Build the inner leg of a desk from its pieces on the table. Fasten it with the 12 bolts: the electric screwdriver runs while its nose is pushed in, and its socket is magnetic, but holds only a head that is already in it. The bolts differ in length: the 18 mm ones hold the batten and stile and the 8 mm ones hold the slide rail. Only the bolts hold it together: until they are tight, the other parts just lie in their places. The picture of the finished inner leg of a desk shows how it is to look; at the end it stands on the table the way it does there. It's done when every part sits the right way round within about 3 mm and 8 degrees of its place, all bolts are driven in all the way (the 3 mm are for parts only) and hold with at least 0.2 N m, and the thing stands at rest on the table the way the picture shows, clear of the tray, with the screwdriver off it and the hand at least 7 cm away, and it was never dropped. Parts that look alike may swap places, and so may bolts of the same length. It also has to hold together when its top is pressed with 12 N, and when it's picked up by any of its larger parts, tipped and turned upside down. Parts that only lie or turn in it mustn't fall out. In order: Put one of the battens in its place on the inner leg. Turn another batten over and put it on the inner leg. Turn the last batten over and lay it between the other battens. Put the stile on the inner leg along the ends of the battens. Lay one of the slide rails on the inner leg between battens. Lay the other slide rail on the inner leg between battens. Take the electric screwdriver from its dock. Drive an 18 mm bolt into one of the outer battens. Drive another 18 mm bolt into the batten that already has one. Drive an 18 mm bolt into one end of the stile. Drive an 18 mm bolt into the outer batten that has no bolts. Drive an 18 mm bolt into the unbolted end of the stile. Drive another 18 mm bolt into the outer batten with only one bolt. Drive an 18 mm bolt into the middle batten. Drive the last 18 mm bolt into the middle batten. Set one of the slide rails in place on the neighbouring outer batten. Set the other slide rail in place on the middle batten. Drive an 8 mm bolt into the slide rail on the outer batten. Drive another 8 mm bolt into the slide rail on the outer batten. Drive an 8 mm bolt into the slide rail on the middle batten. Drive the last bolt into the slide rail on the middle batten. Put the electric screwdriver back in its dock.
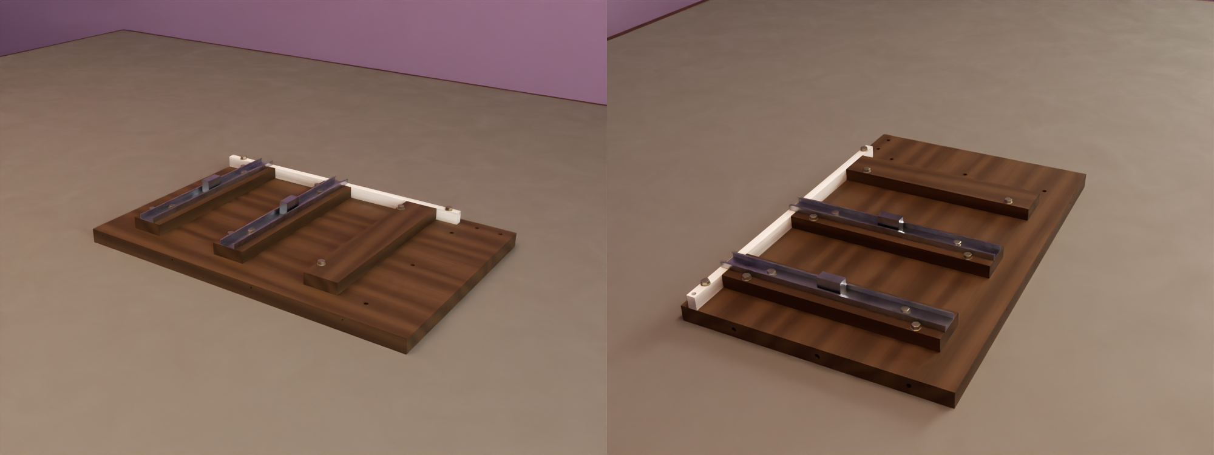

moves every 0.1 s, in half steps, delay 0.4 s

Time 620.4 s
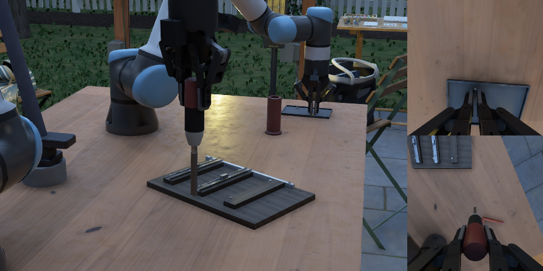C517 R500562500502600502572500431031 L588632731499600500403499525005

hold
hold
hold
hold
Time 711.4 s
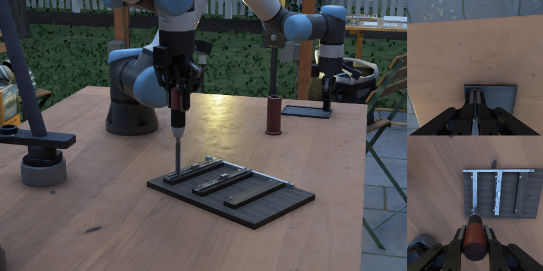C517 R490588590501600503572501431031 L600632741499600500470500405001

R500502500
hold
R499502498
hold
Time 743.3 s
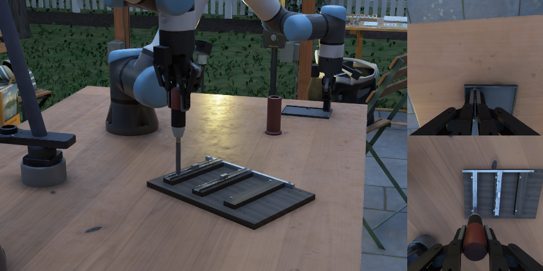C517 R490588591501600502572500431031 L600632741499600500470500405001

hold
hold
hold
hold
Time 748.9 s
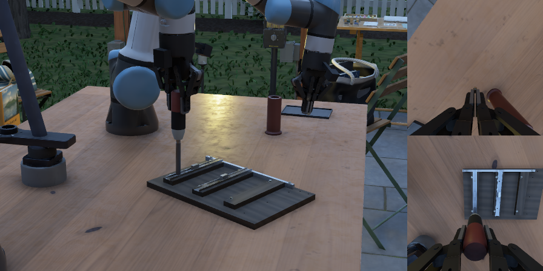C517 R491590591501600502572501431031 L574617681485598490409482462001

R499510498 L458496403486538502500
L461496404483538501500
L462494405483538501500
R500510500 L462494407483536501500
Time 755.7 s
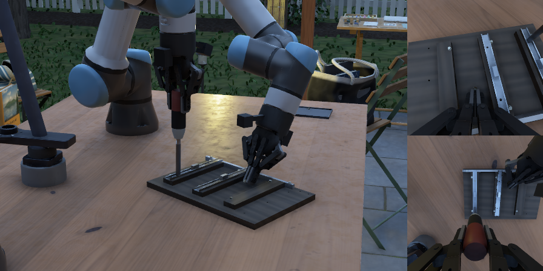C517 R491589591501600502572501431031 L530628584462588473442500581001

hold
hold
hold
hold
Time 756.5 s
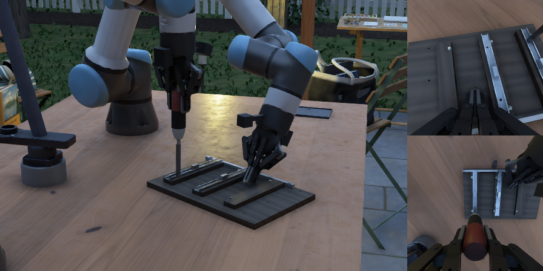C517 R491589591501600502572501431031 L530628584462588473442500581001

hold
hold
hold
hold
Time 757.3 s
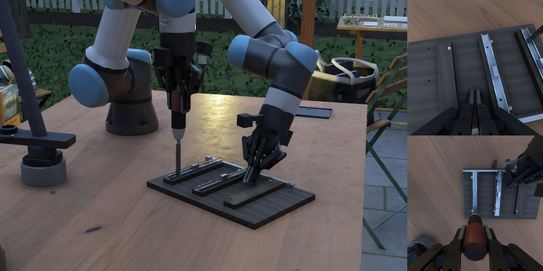C517 R491589591501600502572501431031 L530628584462588473442500581001

hold
hold
hold
hold
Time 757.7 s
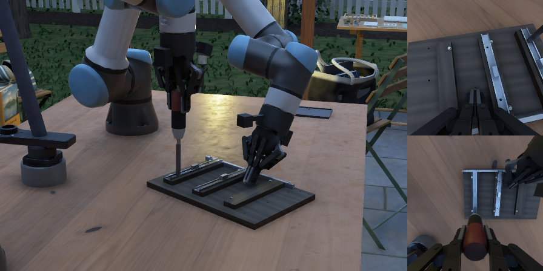C517 R491589591501600502572501431031 L530628584462588473442500581001

hold
hold
hold
hold
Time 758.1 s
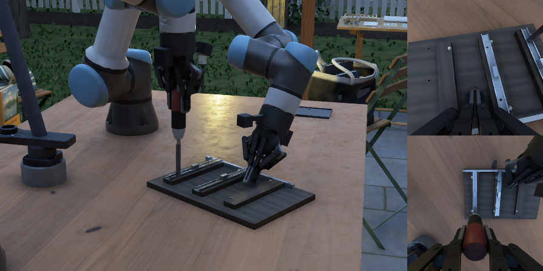C517 R491589591501600502572501431031 L530628584462588473442500581001

hold
hold
hold
R500496500
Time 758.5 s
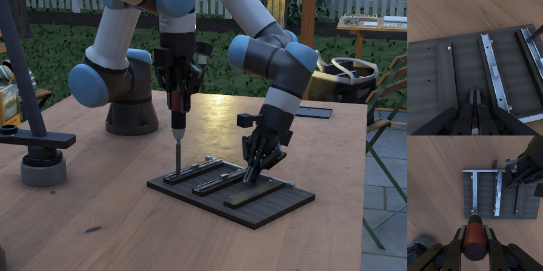C517 R491589591501600502572501431031 L530628584462588473442500581001

R500488500
R500476500
R503462503
R507454506
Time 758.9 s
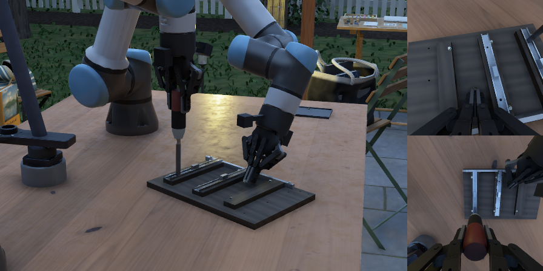C517 R491589591501600502572501431031 L530628584462588473442500581001

R518454512 L500504500
R532458519 L500500500
R546468526 L501488502
R555476531 L503474503
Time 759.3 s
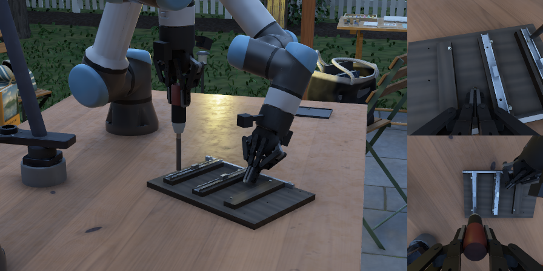C517 R491585591502600502572499431031 L530628584462588473442500581001

R560480533 L508460509497500503500
R560476533 L511454521494500511500
R557476532 L519458540484500524500
R557476532 L527464558473500538500
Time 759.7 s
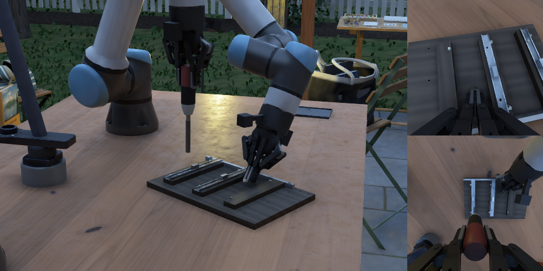C517 R497576595502600501572499431031 L530628584462588473442500581001

R557478532 L532474575464500553500
R556478535 L533484586457502562500
R554480534 L532488591456500565500
R553478532 L534486594454500565500
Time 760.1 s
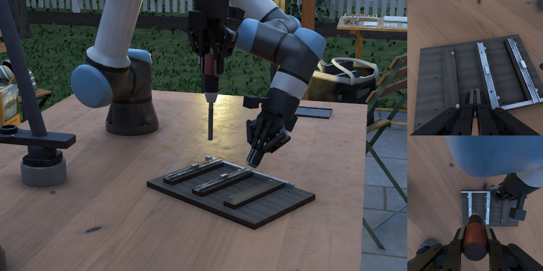C517 R510571602502600501572500431031 L532619589455583468442500581001

R555478531 L533486586458502559500
R557478532 L526490571466502552500
R555478533 L518494547478502535500
R555478533 L514498527485502522500
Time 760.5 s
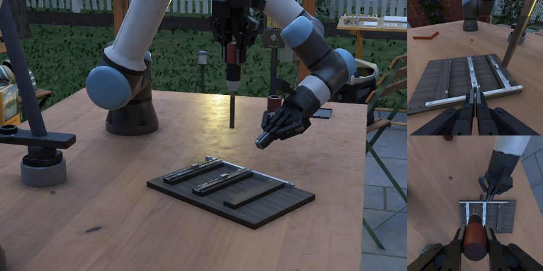C517 R522566610502600501572500431031 L538614607428546448441500581001

R549488529 L507498510
R540500522 L502500504498502505500
R526512515 L500500500
R514518507
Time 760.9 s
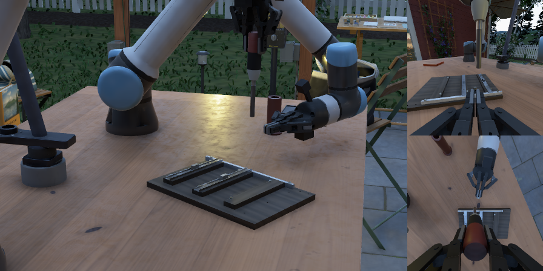C517 R534561617502600501572500431031 L544612622419505441441500581001

R505518502
R502510499
R500504500
hold
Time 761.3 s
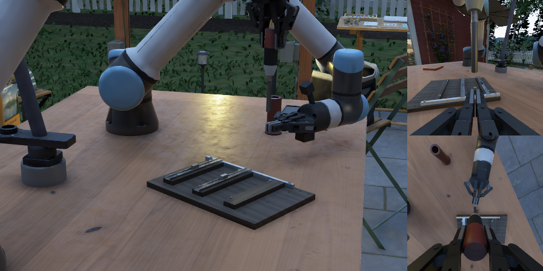C517 R543561622502600501572500431031 L545611623419500442442500581001

hold
hold
hold
hold
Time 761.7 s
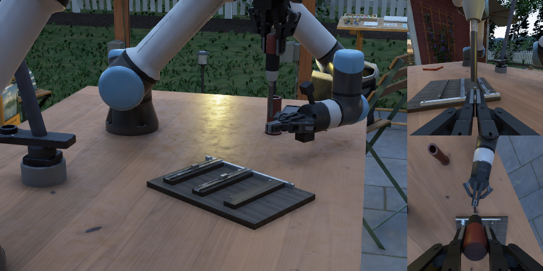C517 R544564622502600501572500431031 L545611623419500442442500581001

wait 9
R498500501
R497504499
R497508499
R498512501
R498514501
R497512499
R499510498
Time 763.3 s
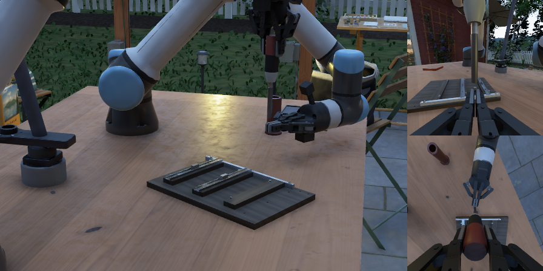C517 R543565622502600501572500431031 L545611623419500442442500581001

R500510500
R500510500
R500510500
R500508500
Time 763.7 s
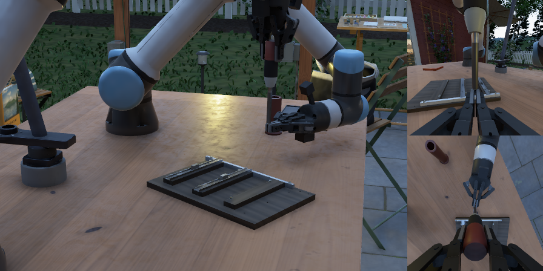C517 R543568622502600502572500431031 L545611623419500442442500581001

L500496500
R500504500
R500502500
R499498498
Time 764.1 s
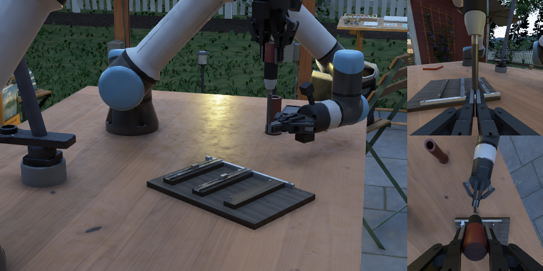C517 R543569622502600502572500431031 L545612623419500442442500581002

R499496498
R500496500
R500498500
hold
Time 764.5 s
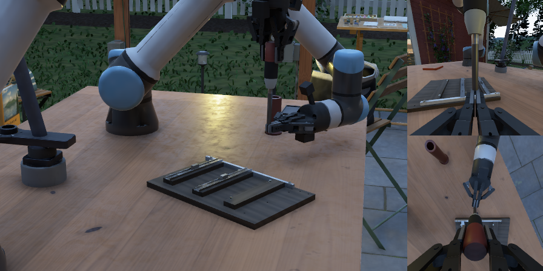C517 R543568622502600502572500431031 L545612623419500442442500581001

hold
hold
L500500500500500500505
L500500500500500500503
hold
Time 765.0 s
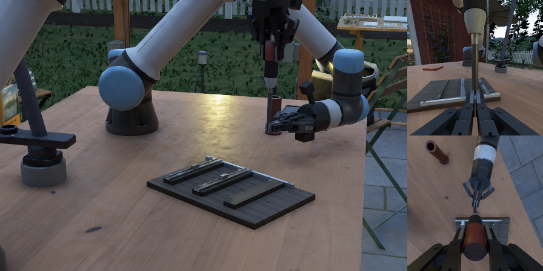C517 R543568622502600502572500431031 L545611623419500442442500581001

hold
hold
R500494500
R500486500
R500480500
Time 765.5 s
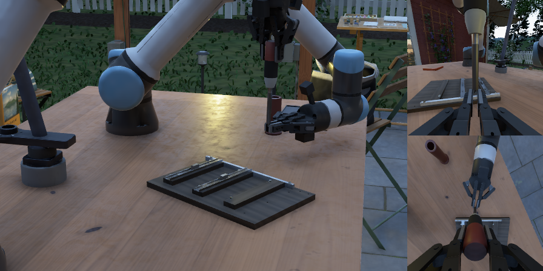C517 R543568622502600502572500431031 L545611623419500442442500581008

R500478500
R500484500
hold
hold
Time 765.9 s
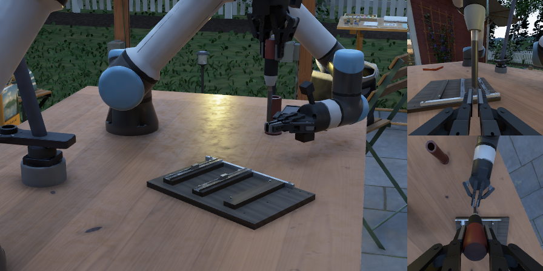C517 R543566622502600501572500431031 L545611623419500442442500581008

hold
hold
hold
hold
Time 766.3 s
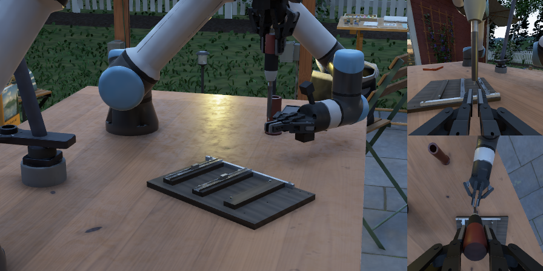C517 R543564622502600501572500431031 L545611623419500442442500581008

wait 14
R502496499 L503500501
R501496497 L506500504
R494498492 L515502515502500499500
R486502482 L526502526504500500503
R476512465 L533502542516500502503
R465524450 L534504559529502501503
R459532439 L532504575543502499497
R457538431 L531506587555500501500
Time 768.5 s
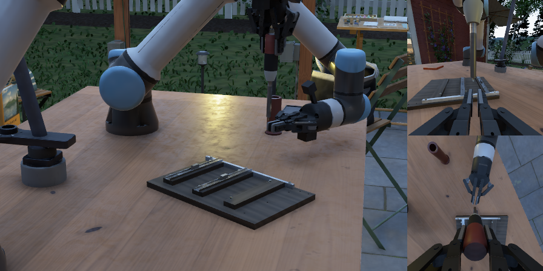C517 R542564621502600501572500431031 L547612625419501442442499581008

R458540433 L529504592558498499500
R461542439 L526506596560496498500
R467542449 L526506597562494497500
R473540463 L526508597562492497500
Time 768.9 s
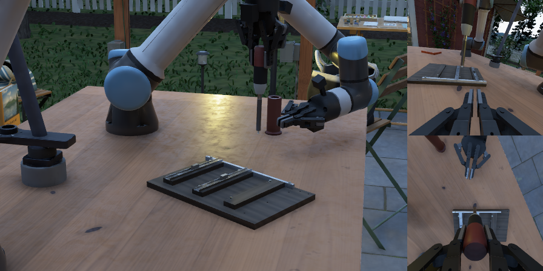C517 R535570609502600502572500431031 L554612640418514444442478579005

R482532479 L528506597561488496500
R492526491 L529506594560486494500
R498516496 L528506595558484493500
R500508500 L526506596558482493500
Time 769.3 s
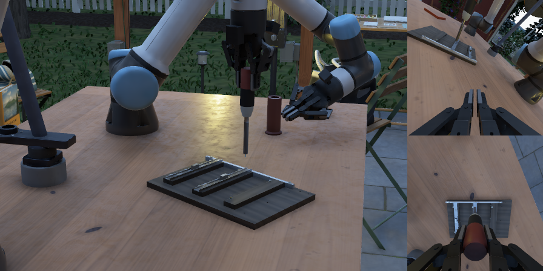C517 R527580597502600502572500431031 L560614660421538452439447559005

R501502502 L525506594557480491500
L525504594558480488500
L526506596557476486500
L526506596555474485500
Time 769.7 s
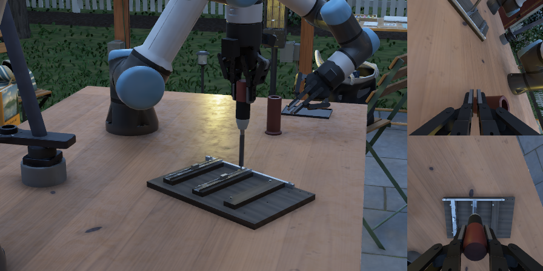C517 R526585595502600502572500431031 L566615681427559464432430523005

L526506597553474482500
L525504600552472480500
L527504599552470480500
L529506598551468478500
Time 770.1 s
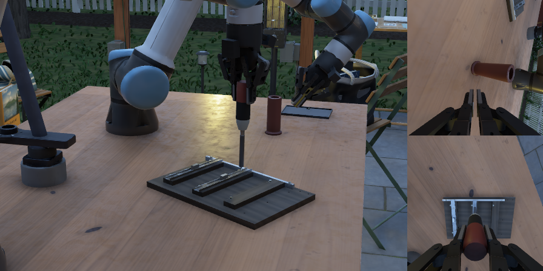C517 R526585595502600501572500431031 L571617702438576480427435482005

L530506596548468475500
L529506592545470474500
L525512583539472475500
L520520567532478478500
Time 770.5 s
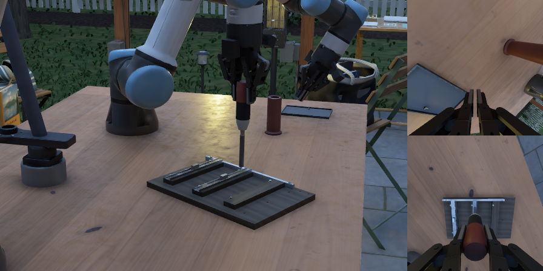C517 R526585595502600502572500431031 L577618723451587499428459444005

L513526545520486485500
L509528522512494493500
L506522508507498497500
L503512501
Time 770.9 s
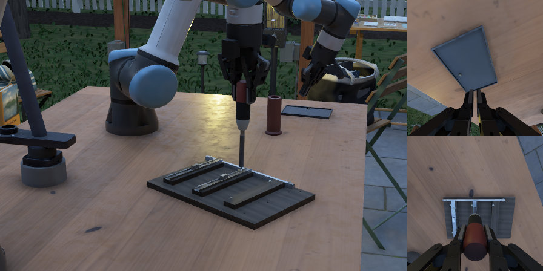C517 R526585595502600502572500431031 L583620742465592516439491421005

L502504499
L500502500
hold
L500500500
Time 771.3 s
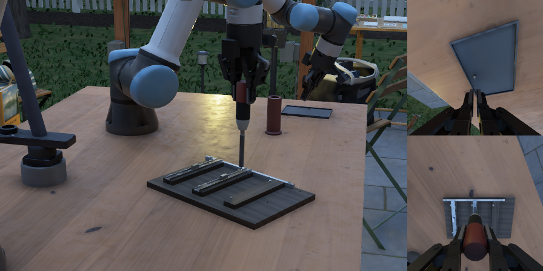C517 R526585595502600501572500431031 L584625747468592522443500418005

hold
hold
hold
hold
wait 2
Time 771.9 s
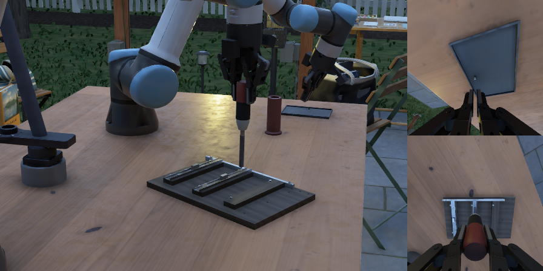C517 R526585595502600501572500431031 L584625747469592522443500418005

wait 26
R499500498 L500502500
R497500497 L504508498500504500500
R497500497 L506514498500506500500
R496500495 L504516498500506500500
R495502493 L504516498500504500500
R497504497 L504512498
R498504501 L502510499499502498500
R500506500 L505506496
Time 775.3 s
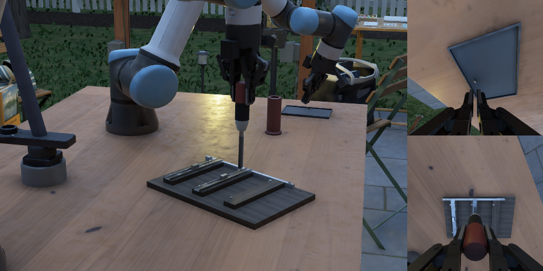C517 R525586595502600501572500431031 L585627747469592523441500419005

R500506500 L508502492500500500500
L510500493
R498504501 L510502493
R500502500 L510502493
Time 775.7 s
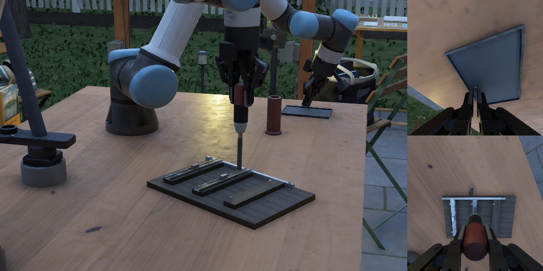C517 R524587594502600501572500431031 L586630747470593523439500421005

L509502492
L509502492
L511502491499498498500
L511500491495494493500
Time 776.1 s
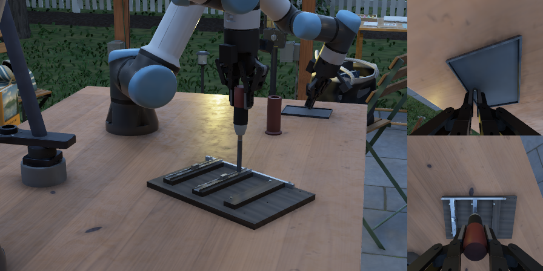C517 R524588594502600501572500431031 L588630745470593523439500421005

L511500491490488487500
L510502493487478480500
L510502493485472474500
L510502493483470470500
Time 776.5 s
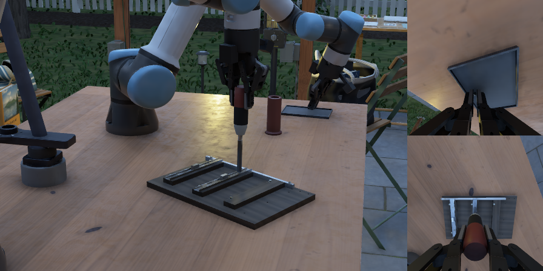C517 R524588594502600501572500431031 L590631743471593522440500420005

L512502493485472470500
L515502494489478474500
L518500492492484482500
L524502490
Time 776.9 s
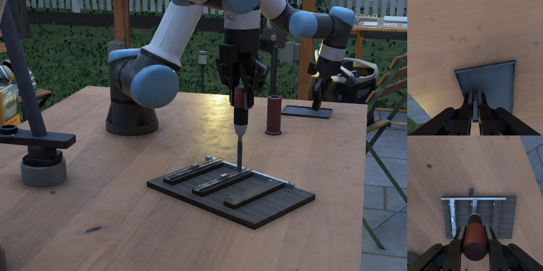C517 R524588594502600502572500431031 L593631741483598509455501411005

L526502489498498496500
L520502491
L514500496
hold
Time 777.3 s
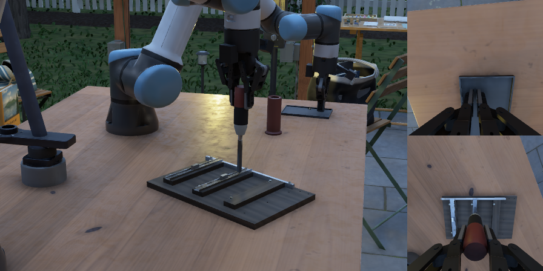C517 R524588594502600501572500431031 L596631740499600501469500405005

L504500498
hold
hold
hold
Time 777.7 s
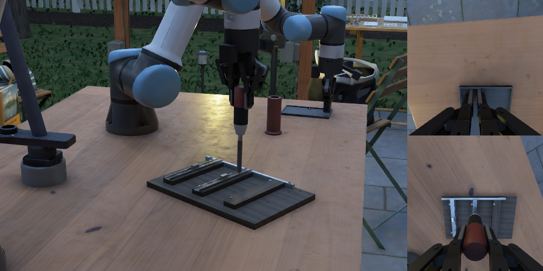C517 R524588594502600501572500431031 L601631738500600500469500405005

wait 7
R500500500
R501502502
hold
R500500500
hold
R500500500
hold
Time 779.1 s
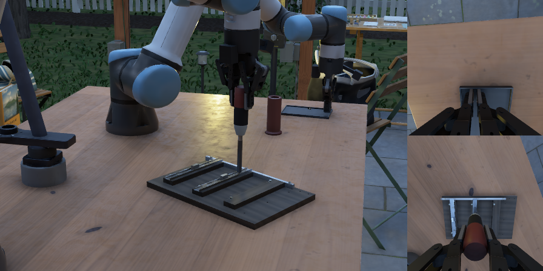C517 R525588594502600501572500431031 L601631738499600500469500405005

hold
hold
hold
hold
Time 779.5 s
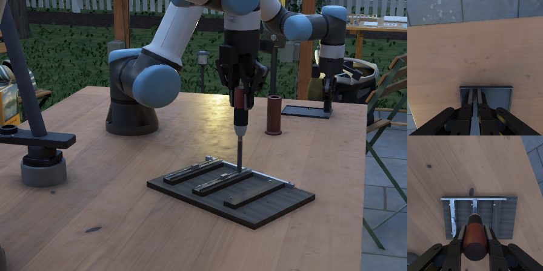C517 R525588594502600502572500431031 L601631738499600500469500405005

hold
hold
hold
hold
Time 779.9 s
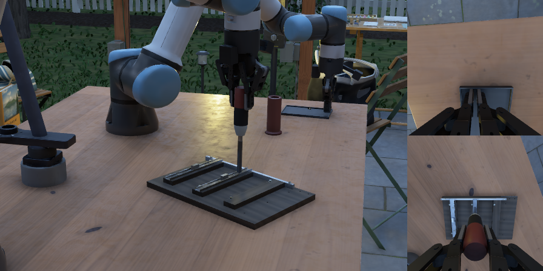C517 R525588594502600502572500431031 L601631738499600500469500405005

hold
hold
hold
hold
